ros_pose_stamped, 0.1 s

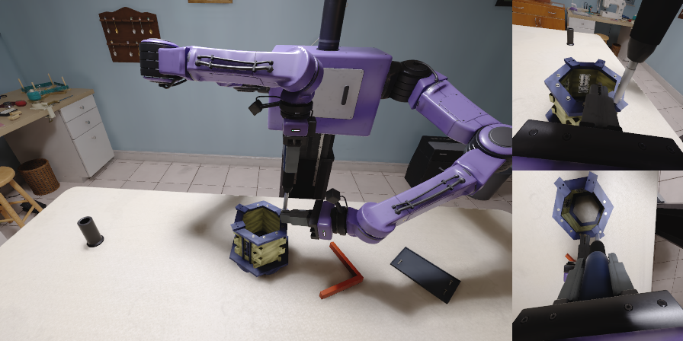R 378 -83 307, -1 1 -100, -100 -7 1, 34. L 410 -82 157, -22 -94 -26, -97 23 0, 2. Base. Camera 889 -95 620, -82 -12 -56, -15 99 1
right_pose: {position: {x: 0.3777, y: -0.0828, z: 0.3067}, orientation: {x: -0.732, y: 0.681, z: 0.008, w: 0.002}}
right_gripper: {position: 0.0340}
left_pose: {position: {x: 0.4096, y: -0.0822, z: 0.1568}, orientation: {x: 0.493, y: -0.623, z: 0.377, w: 0.476}}
left_gripper: {position: 0.0019}
base: {forward: 0.0000, left: 0.0000, turn_left: 0.000}

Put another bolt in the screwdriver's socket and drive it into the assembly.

right_pose: {position: {x: 0.3769, y: -0.0832, z: 0.3046}, orientation: {x: -0.732, y: 0.681, z: 0.008, w: 0.003}}
right_gripper: {position: 0.0246}
left_pose: {position: {x: 0.4088, y: -0.0825, z: 0.1447}, orientation: {x: 0.494, y: -0.622, z: 0.378, w: 0.475}}
left_gripper: {position: 0.0030}
